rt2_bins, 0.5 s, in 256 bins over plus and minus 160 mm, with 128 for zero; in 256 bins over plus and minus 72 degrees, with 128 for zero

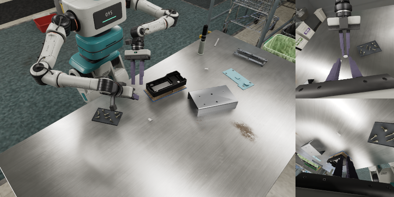R 504 -177 897, 0 67 -74, -91 -31 -28, 13. L 474 -127 949, 44 -51 -74, -88 -40 -25, 33. Base. Camera 1119 -791 1745, -46 54 -70, 75 66 1

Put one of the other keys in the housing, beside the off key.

0 127 134 129 129 125 130 242 131 119 121 129 124 125 192 128 128 128
